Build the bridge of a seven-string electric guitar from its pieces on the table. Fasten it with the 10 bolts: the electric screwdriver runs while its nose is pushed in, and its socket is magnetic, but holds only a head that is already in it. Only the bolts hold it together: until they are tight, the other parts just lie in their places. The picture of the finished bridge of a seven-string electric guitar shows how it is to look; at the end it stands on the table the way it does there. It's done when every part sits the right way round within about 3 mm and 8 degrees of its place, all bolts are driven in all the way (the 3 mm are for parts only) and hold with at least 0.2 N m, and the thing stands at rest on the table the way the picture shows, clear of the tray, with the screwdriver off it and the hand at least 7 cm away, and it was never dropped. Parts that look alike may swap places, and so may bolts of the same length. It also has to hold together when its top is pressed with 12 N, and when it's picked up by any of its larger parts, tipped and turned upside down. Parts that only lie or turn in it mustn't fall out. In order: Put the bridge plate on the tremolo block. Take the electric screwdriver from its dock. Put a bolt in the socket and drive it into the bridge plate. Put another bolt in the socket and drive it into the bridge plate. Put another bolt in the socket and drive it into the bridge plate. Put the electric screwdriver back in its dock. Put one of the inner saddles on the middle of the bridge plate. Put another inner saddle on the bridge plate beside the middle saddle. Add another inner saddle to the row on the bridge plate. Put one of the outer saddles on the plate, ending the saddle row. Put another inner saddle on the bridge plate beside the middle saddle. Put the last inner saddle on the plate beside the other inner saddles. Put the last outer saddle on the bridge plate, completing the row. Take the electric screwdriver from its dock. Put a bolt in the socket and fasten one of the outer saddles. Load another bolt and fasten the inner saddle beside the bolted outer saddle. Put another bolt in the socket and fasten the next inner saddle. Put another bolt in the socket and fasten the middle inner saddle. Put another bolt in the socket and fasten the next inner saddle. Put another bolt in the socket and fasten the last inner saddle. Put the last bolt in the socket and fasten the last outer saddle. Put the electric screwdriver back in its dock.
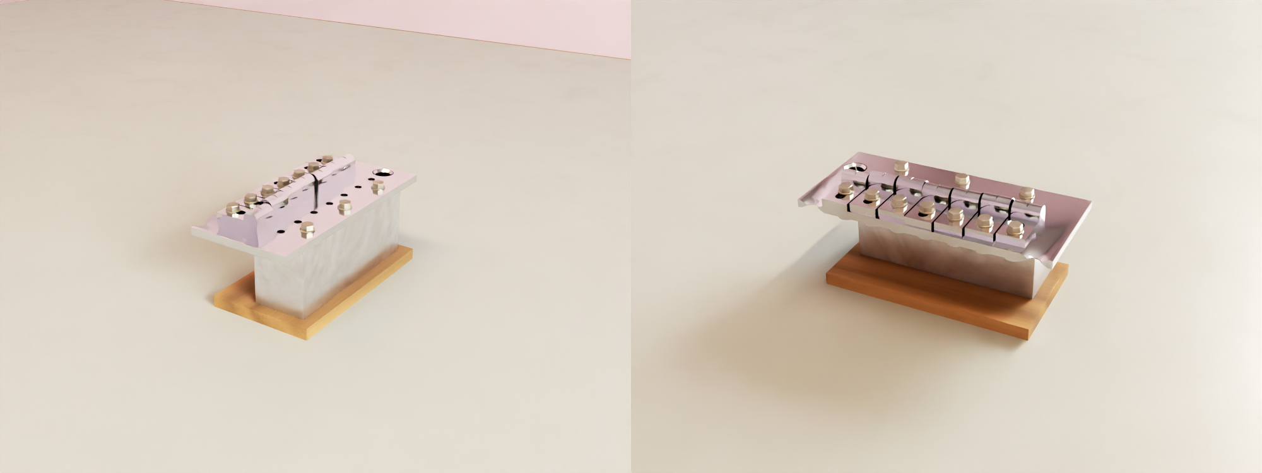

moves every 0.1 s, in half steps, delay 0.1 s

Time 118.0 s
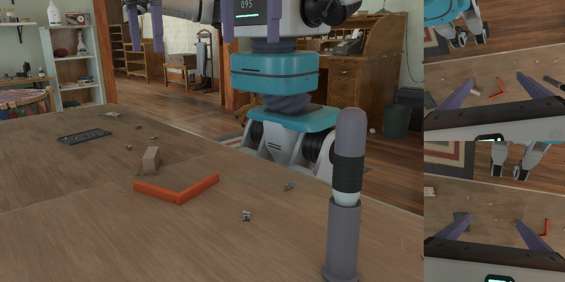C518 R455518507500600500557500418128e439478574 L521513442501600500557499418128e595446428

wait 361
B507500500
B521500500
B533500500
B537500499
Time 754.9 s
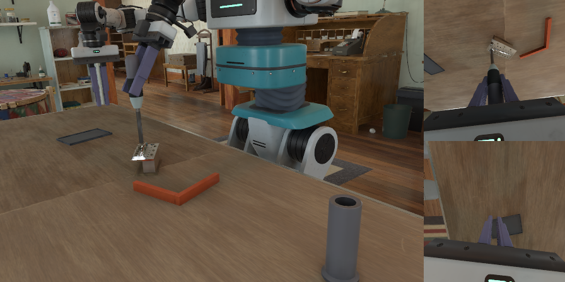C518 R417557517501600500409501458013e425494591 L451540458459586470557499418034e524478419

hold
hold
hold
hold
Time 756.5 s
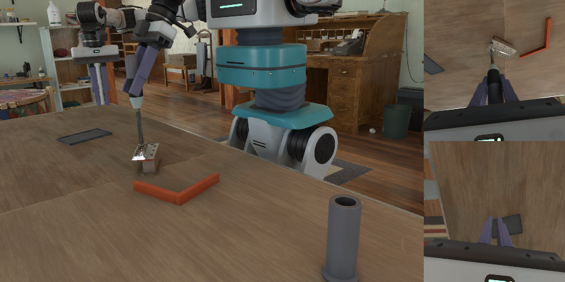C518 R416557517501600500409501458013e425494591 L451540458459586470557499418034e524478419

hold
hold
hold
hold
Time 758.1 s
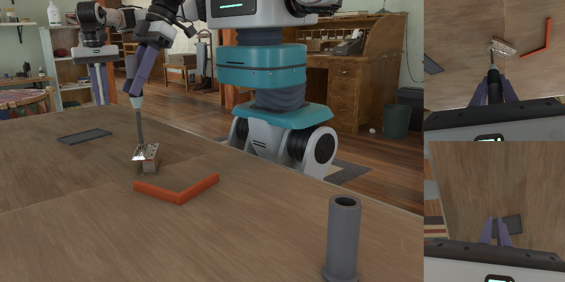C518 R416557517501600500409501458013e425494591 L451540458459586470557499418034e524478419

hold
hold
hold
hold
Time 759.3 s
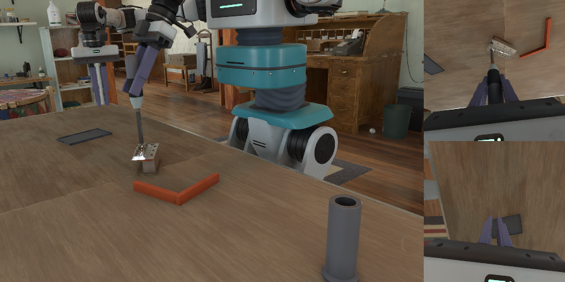C518 R416557517501600500409501458013e425494591 L451540458459586470557499418034e524478419

hold
hold
hold
hold
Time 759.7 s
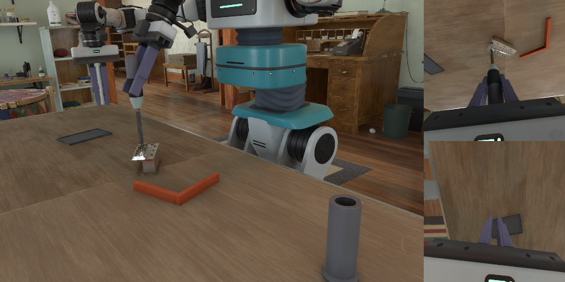C518 R416557517501600500409501458013e425494591 L451540458459586470557499418034e525478419

hold
hold
hold
hold
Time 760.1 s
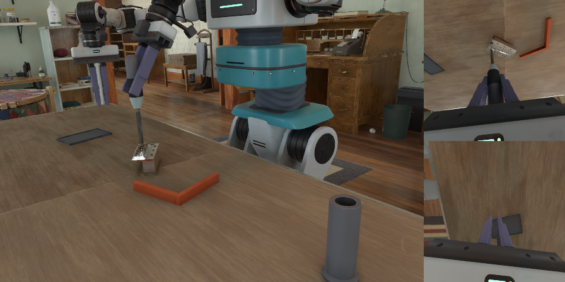C518 R416557517501600500409501458013e425494591 L451540458459586470557499418034e525478419

L502518499
L502514499
L503508498
L503502498
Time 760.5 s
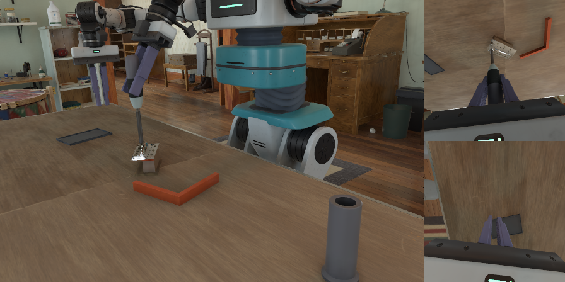C518 R416557517501600500409501458013e425494591 L451540458459586470557499418034e525478419

L503498498
L503498498
L503498498
L502498499
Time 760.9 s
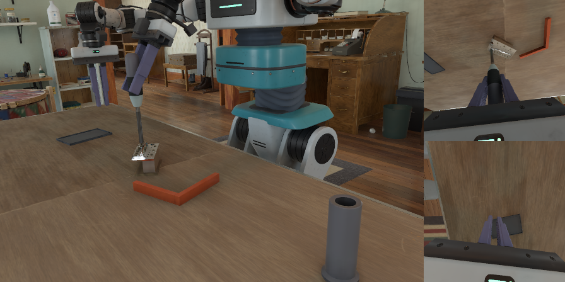C518 R416557517501600500409501458013e425494591 L451539458459586471557500418034e525478418

L502498499
L502502499
L504504499
L503510501
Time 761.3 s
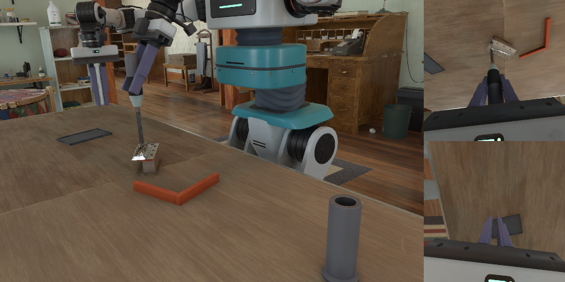C518 R416557517501600500409501458013e425494591 L451539458459587471557500418034e525478418

L502514499
L502516499
L502518499
L502518499
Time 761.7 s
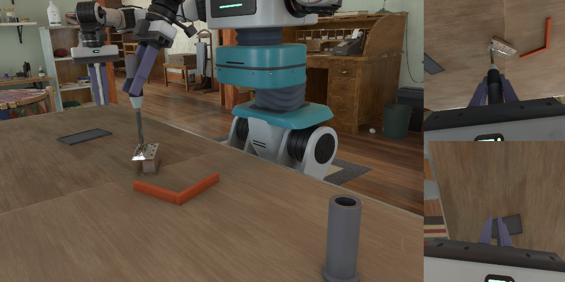C518 R416557517501600500409501458013e425494591 L451540458459586471557500418034e525479418

L502518499
L502520499
hold
hold
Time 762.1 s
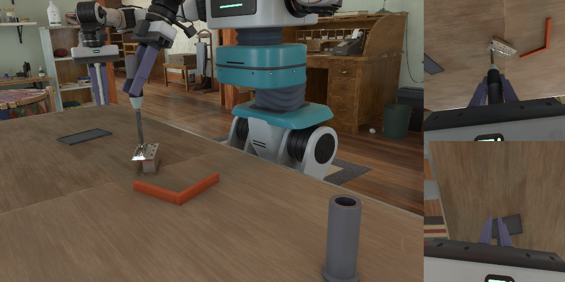C518 R417557517501600500409501458013e425494591 L451540458459586471557499418034e525479418

L502520499
hold
hold
hold
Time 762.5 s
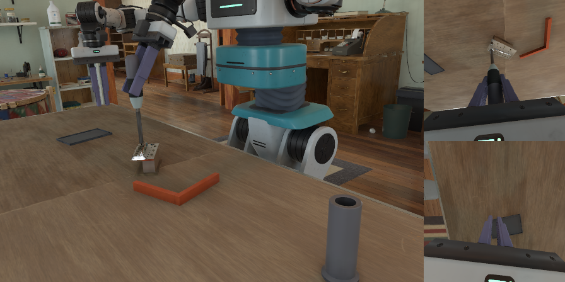C518 R417557517501600500409501458013e425494591 L451540458459586471557499418034e525479418

hold
hold
hold
hold
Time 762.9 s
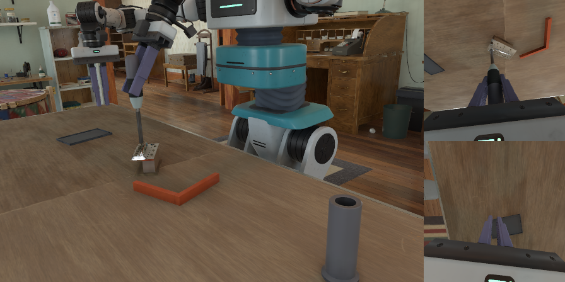C518 R417557517501600500409501458013e425494591 L451540458459586470557499418034e525479418

hold
hold
hold
hold
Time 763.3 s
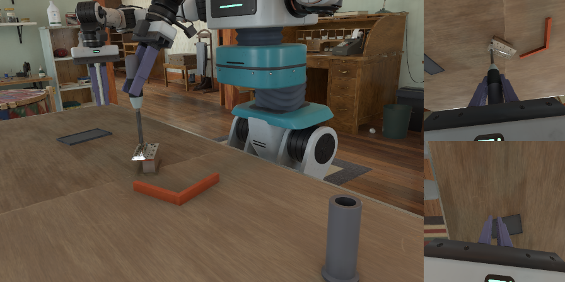C518 R416557517501600500409501458013e425494591 L451540458459586471557499418034e525479418

hold
hold
hold
hold
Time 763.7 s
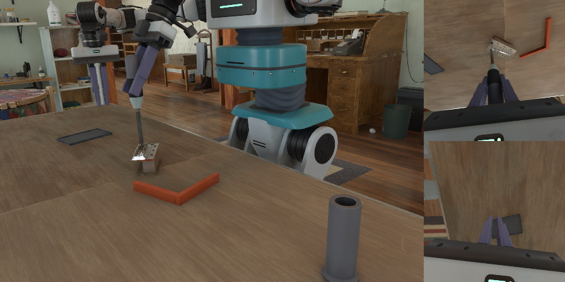C518 R416557517501600500409501458013e425494591 L451540458459586471557499418034e525479418

hold
hold
hold
hold
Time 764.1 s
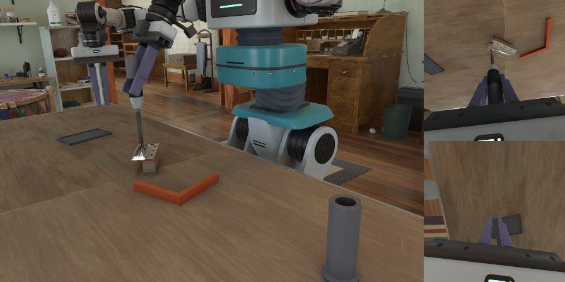C518 R417557517501600500409501458013e425494591 L451540458459586471557499418034e525479418

hold
hold
hold
hold
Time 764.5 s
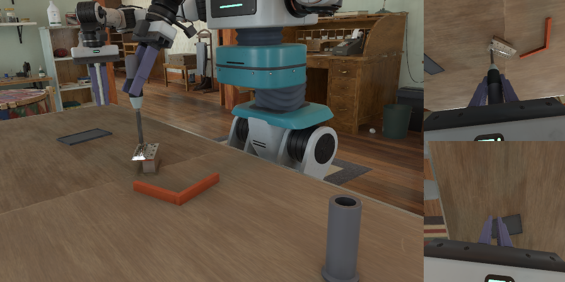C518 R417557517501600500409501458013e425494591 L451540458459586471557499418034e525479418

hold
hold
hold
hold
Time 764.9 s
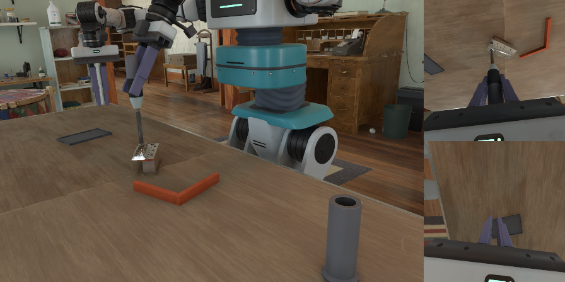C518 R416557517501600500409501458013e425494591 L451540458459586470557499418034e525479419

hold
hold
hold
hold
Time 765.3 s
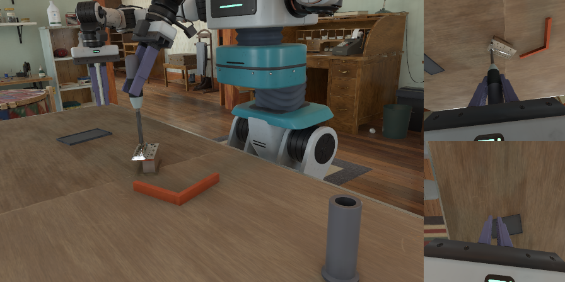C518 R416557517501600500409501458013e425494591 L451540458459586471557499418034e525479418

hold
hold
hold
hold
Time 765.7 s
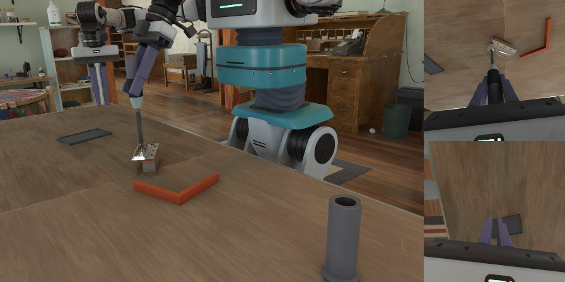C518 R416557517501600500409501458013e425494591 L451540458459586471557499418034e525479418

hold
hold
hold
hold
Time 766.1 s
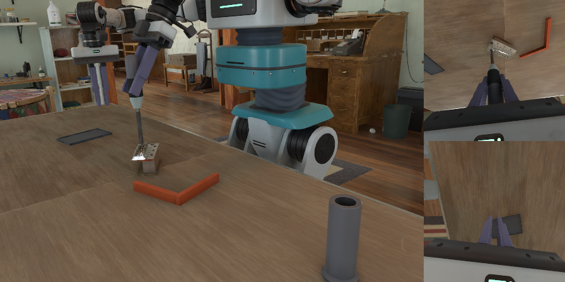C518 R416557517501600500409501458013e425494591 L451540458459586470557499418034e525479419

hold
hold
hold
hold
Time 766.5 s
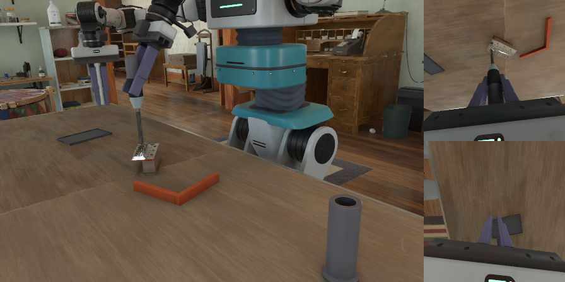C518 R416557517501600500409501458013e425494591 L451540458459586471557499418034e525479418

hold
hold
hold
hold
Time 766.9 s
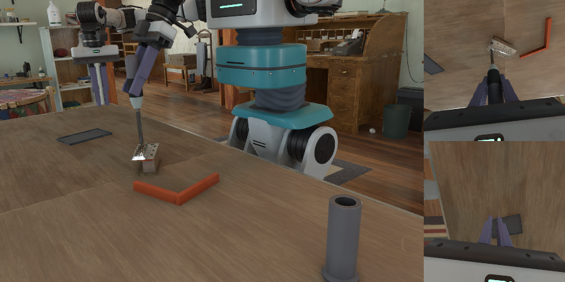C518 R416557517501600500409501458013e425494591 L451540458459586471557499418034e525479418

hold
hold
hold
hold
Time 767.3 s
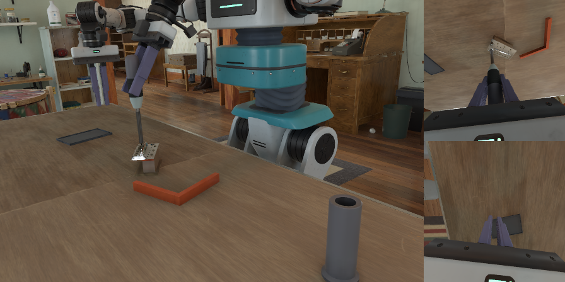C518 R416557517501600500409501458013e425494591 L451540458459586471557499418034e525479418

hold
hold
hold
hold
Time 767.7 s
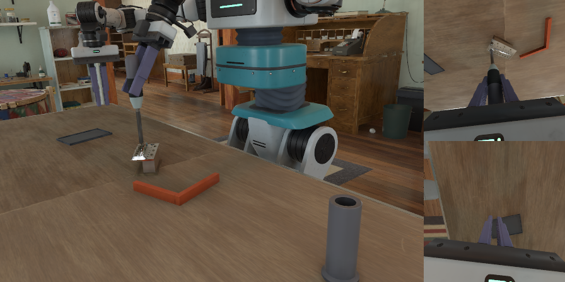C518 R416557517501600500409501458013e425494591 L451540458459586471557499418034e525479418

hold
hold
L502518499
L502516499
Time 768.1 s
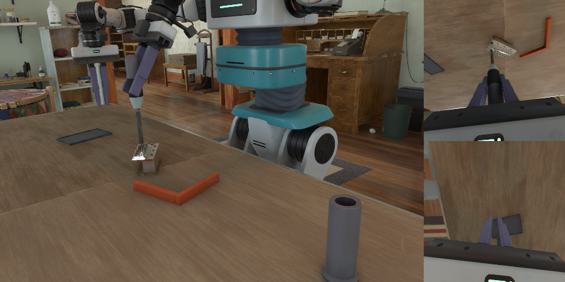C518 R417557517501600500409501458013e425494591 L451540458459586471557499418034e525479418

L502510499
L502504499
L502500499
L500496500e497490502
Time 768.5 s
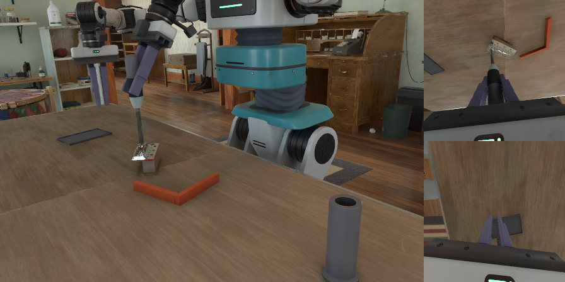C518 R416557517501600500409501458013e425494591 L451539458459586471557499418034e525479418

L500496500
L500498500
hold
L503500501
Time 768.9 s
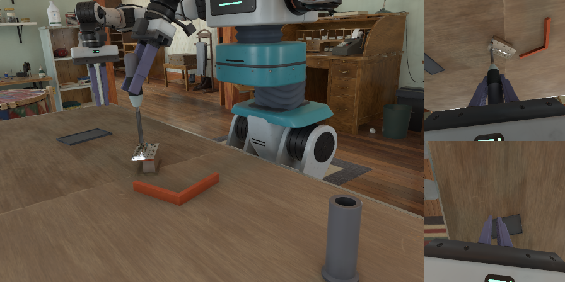C518 R416557517501600500409501458013e425493591 L451539458460587471557499418034e525477419

L503502501
L501506502
L501510502
L501514502
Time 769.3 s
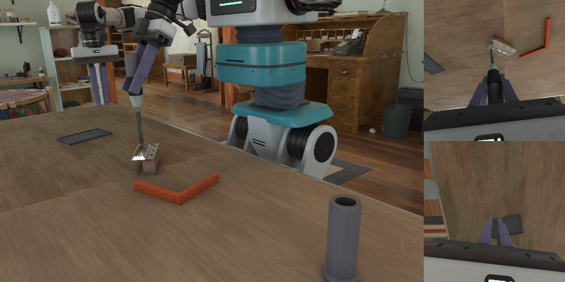C518 R416557517501600500409501458013e425493591 L451539458459586471557499418034e524478419

L503516501
L502518499
L502518499
hold
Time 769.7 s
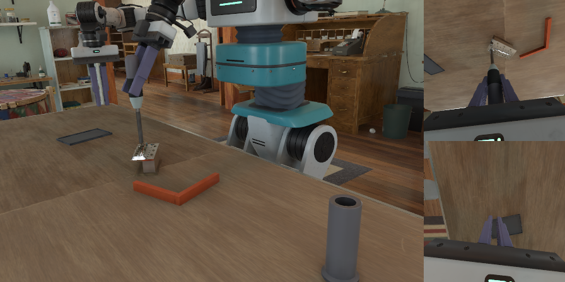C518 R416557517501600500409501458013e425493591 L451540458459586470557499418034e524478419

L501520502
hold
L503520501
hold
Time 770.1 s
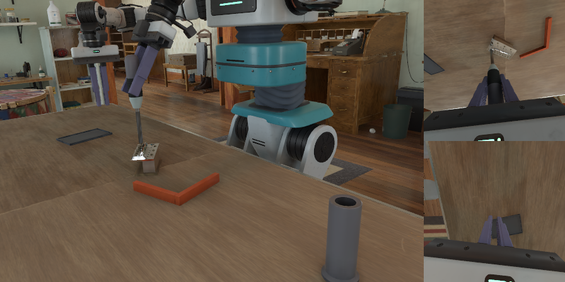C518 R417557517501600500409501458013e425493591 L450540458459586470557499418034e524478419

hold
hold
hold
hold
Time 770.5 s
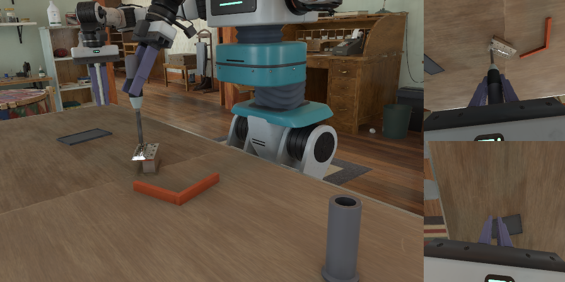C518 R417557517501600500409501458013e425493591 L451540458459586470557499418034e524478419

hold
hold
hold
hold
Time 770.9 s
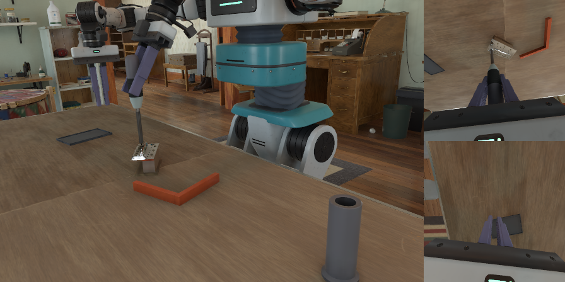C518 R417557517501600500409501458013e425493591 L451540458459586470557499418034e524478419

hold
hold
hold
hold
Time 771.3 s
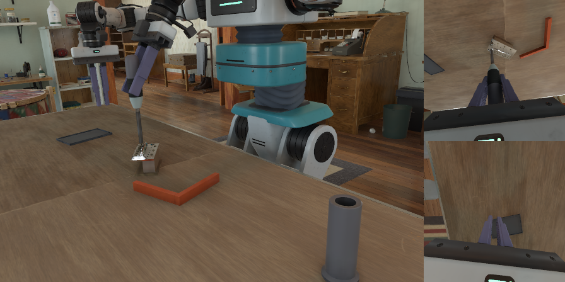C518 R416557517501600500409501458013e425493591 L451540458459586470557499418034e524478419

hold
hold
hold
hold
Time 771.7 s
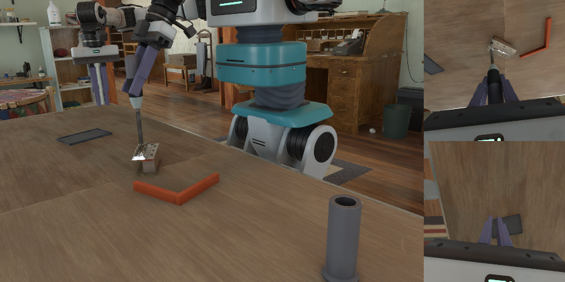C518 R416557517501600500409501458013e425493591 L451540458459586470557499418034e524478419

hold
hold
hold
hold
